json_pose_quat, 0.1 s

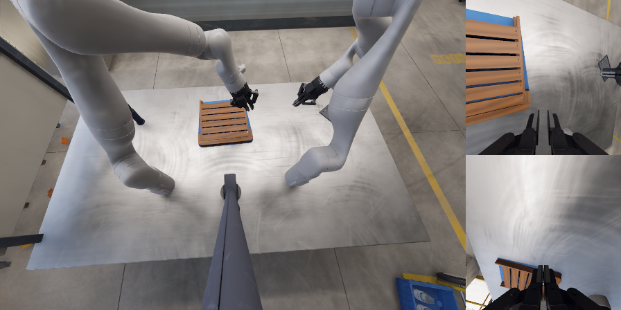R 415 -369 157, 0 47 -88, -95 -28 -14, 2. L 358 -105 216, 0 -42 -91, 1 -91 42, 12. Camera -104 -3 800, 36 -2 -93, -6 -100 0
{"right": {"position": [0.415, -0.369, 0.157], "rotation": [0.194, -0.786, 0.570, 0.143], "gripper": 0.002}, "left": {"position": [0.358, -0.105, 0.216], "rotation": [0.216, 0.976, 0.004, 0.001], "gripper": 0.012}}

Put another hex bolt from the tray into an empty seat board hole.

{"right": {"position": [0.413, -0.317, 0.172], "rotation": [0.224, -0.754, 0.590, 0.184], "gripper": 0.000}, "left": {"position": [0.367, -0.104, 0.247], "rotation": [0.269, 0.963, 0.000, -0.002]}}
